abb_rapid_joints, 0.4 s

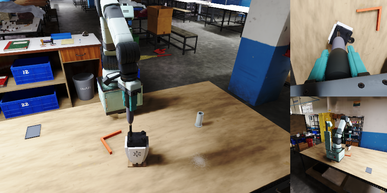R joints 18 22 16 99 -7 60 -105, 463 -78 353, 0 0 -100, -97 -26 0, 37. Camera 1102 -277 797, -79 33 -52, 38 93 1
MoveAbsJ [18.3,21.8,15.9,99.1,-6.5,60.0,-105.4], vmax, fine, tool0;
g_MoveTo 37.5;

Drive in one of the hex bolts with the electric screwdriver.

MoveAbsJ [18.8,22.7,15.6,99.1,-6.9,59.1,-106.0], vmax, fine, tool0;
g_MoveTo 0.4;
